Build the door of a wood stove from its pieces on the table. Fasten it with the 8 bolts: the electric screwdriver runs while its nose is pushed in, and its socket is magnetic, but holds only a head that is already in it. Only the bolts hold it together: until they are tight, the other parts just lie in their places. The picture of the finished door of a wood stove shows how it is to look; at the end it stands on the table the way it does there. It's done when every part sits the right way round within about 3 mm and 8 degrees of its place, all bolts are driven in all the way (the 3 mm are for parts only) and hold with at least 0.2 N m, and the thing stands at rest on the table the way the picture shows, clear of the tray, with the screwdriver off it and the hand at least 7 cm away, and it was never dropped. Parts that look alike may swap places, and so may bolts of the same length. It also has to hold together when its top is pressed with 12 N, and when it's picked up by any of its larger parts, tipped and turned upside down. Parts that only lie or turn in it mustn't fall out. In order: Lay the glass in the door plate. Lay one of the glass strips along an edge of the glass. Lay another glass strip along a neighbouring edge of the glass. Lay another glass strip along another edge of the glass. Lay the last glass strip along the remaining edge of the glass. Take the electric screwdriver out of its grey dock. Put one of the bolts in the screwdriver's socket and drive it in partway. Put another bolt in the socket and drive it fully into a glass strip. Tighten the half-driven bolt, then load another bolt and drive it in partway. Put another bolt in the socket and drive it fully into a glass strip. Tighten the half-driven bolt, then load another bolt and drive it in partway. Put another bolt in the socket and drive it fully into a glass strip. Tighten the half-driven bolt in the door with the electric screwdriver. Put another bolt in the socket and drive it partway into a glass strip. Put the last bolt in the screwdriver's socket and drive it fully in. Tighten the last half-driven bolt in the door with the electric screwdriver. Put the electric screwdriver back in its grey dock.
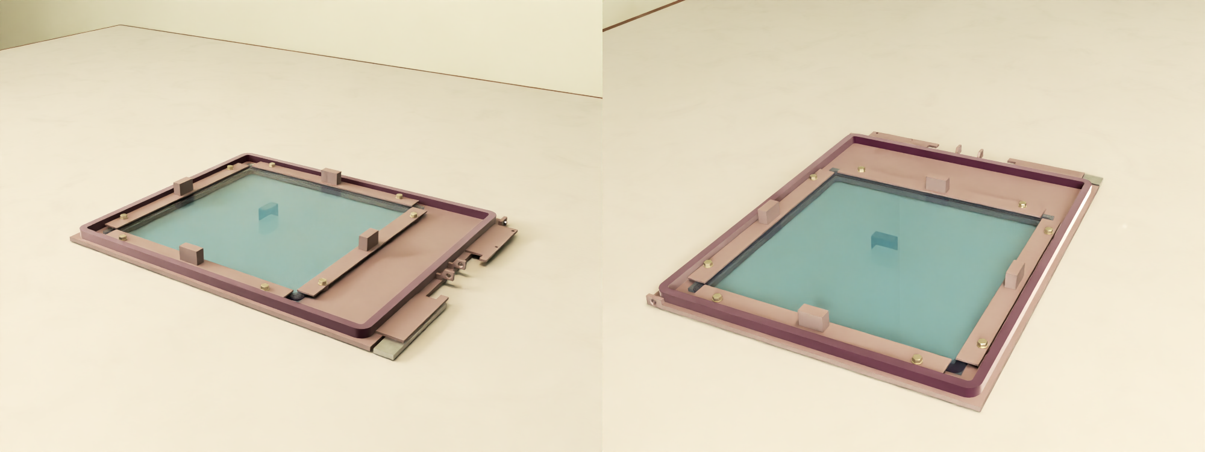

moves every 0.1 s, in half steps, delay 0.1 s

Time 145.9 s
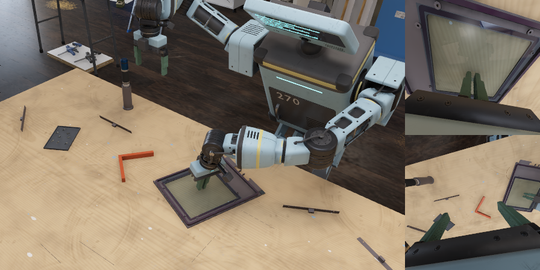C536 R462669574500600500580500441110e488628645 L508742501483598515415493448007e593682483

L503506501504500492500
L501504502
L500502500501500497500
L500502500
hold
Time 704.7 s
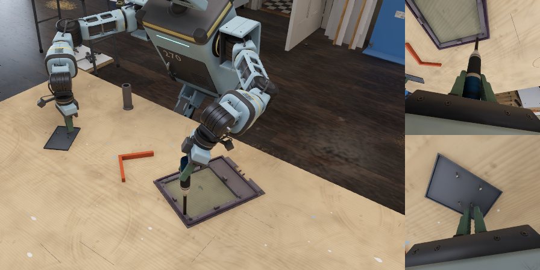C536 R377742580500600499440500580009e369671655 L493701471457590498507501400030e555669537

L500500500
L500500500
L500500500
hold
hold
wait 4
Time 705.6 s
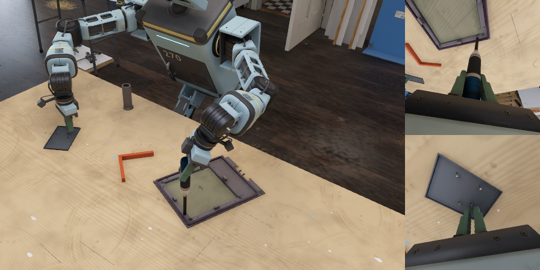C536 R377742580500600499440500580009e369671655 L493702471457590498507501400030e555670537

hold
hold
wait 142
R500502500 L500500500
R500506500 L500504500
R500510500 L500508500
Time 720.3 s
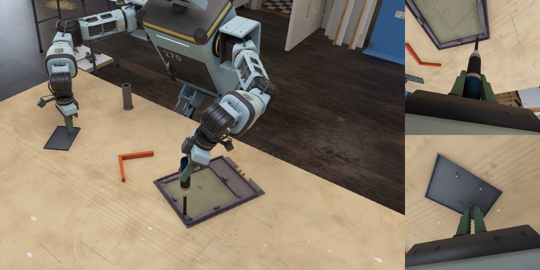C536 R377742580500600499440500580009e369671655 L493702471457590498507501400030e555670537

R500512500 L500512500
R499510498e503498495 L500512500
R499510498 L499512498
R500506500 L499512498
R501508502502500499500
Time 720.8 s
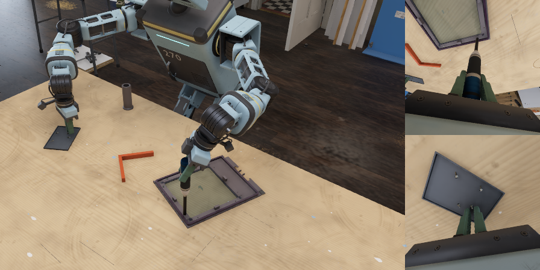C536 R377745580500600499440501580009e369672654 L493702471457590498507500400030e555670537

R499504498 L500510500
R499504498
hold
L500512500
R499502498500500500491
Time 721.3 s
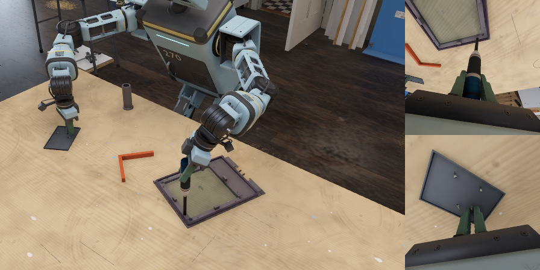C536 R377746580500600500440500580009e369672654 L493702471457590497507500400030e555670537

hold
hold
hold
hold
hold
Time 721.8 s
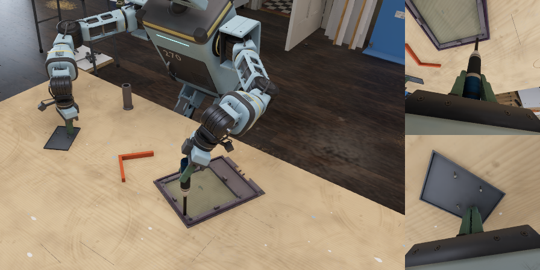C536 R377746580500600500440500580002e369673654 L493703471457590497507500400030e555670537

hold
L500512500
hold
hold
hold
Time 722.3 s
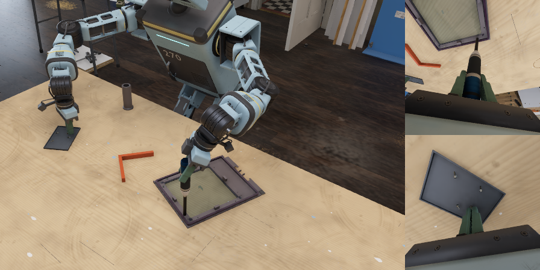C536 R377746580500600500440500580002e369673654 L493703472457590497507500400030e555670537

hold
hold
L499512498
hold
hold
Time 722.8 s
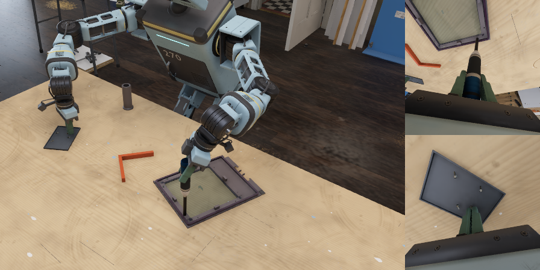C536 R377746580500600500440500580002e369673654 L493703471457590497507500400030e555670537

hold
hold
hold
L500512500
hold
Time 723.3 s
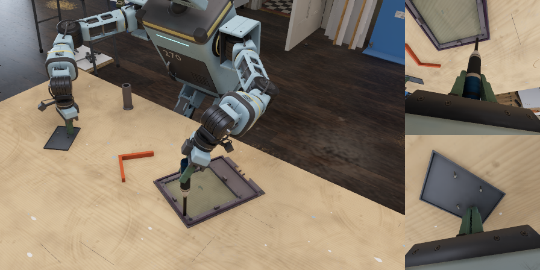C536 R377746580500600500440500580002e369673654 L493703471457590497507500400030e555670537

hold
hold
hold
L500512500
L500512500500502500500
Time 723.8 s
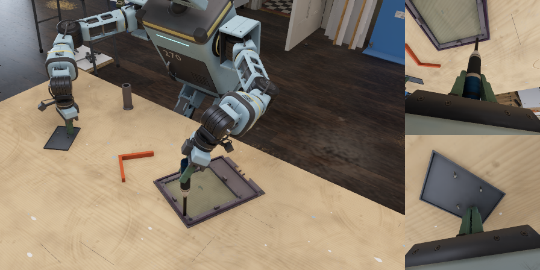C536 R377746580500600500440500580002e369673654 L493703471457590497507500400030e555670537

hold
hold
hold
hold
hold
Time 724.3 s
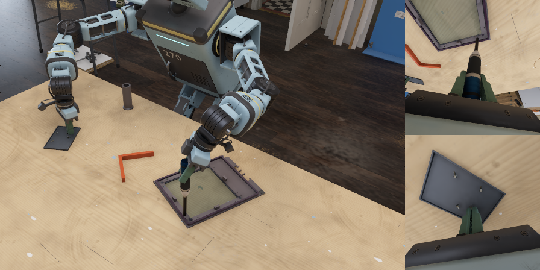C536 R377746580500600500440500580002e369673654 L493703472457590497506500400030e556670537

hold
hold
hold
hold
L501508497
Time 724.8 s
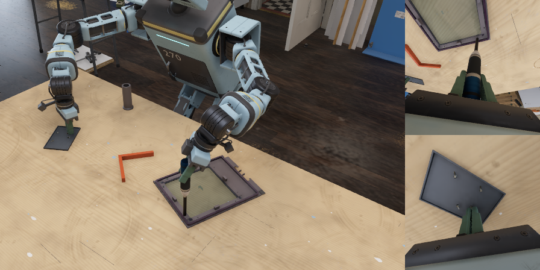C536 R377746580500600500440500580002e369673654 L493703472457590497506500400030e556670537

L501502497
L499496498
L499492498
L500488500
L500482500
